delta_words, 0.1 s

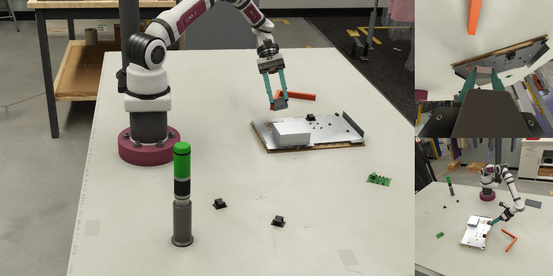R 231 665 1534, 18 71 -68, 95 -30 -6, 33. Camera 1496, 1 47 89, 100 -2 0

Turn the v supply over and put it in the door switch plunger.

R right 8 down 2 near 13 tipnear 2 ccw 5 tipleft 7 close 8
